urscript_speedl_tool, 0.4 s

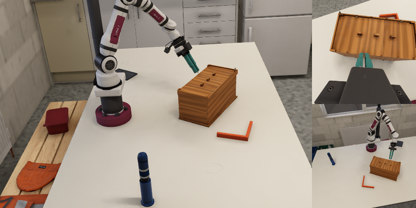R 132 805 1735, 48 83 -29, -54 2 -84, 6. Camera 975, -4 49 87, 100 8 0

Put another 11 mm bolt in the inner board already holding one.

speedl(in_tool([0.002, 0.004, 0.012, 0.00, 0.00, 0.00]), a=5)
rq_move(254)
